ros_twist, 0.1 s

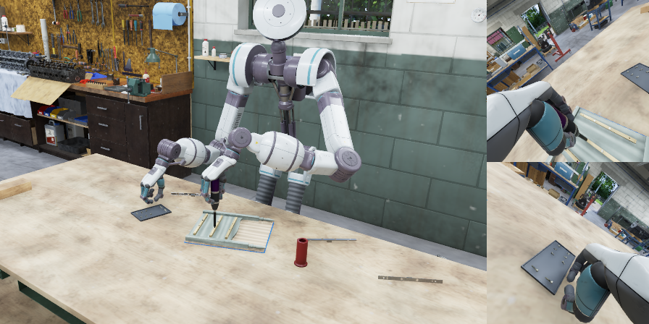R 650 -281 777, 0 0 -100, 99 -14 0, 0, tips 24 44 133, 27 73 135, 9 54 93. L 691 98 919, -4 -1 -100, -98 21 4, 23, tips 19 -30 152, 33 -72 154, 10 -75 155. Base. Camera 1916 1053 1608, -78 -53 -33, -56 82 3

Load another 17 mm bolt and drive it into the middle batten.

right_twist: {linear: {x: 0.000, y: 0.000, z: 0.000}, angular: {x: 0.00, y: 0.00, z: 0.00}}
right_gripper: {position: 0.000}
right_thumb: {thumb_x: 0.000, thumb_y: 0.000, thumb_z: 0.000}
right_index: {index_x: 0.000, index_y: 0.000, index_z: 0.000}
right_middle: {middle_x: 0.000, middle_y: 0.000, middle_z: 0.000}
left_twist: {linear: {x: -0.002, y: 0.004, z: -0.009}, angular: {x: 0.00, y: 0.00, z: 0.00}}
left_gripper: {position: 0.008}
left_thumb: {thumb_x: 0.000, thumb_y: 0.000, thumb_z: 0.000}
left_index: {index_x: 0.000, index_y: 0.000, index_z: 0.000}
left_middle: {middle_x: 0.000, middle_y: 0.000, middle_z: 0.000}
cmd_vel: {linear: {x: 0.000, y: 0.000}, angular: {z: 0.00}}
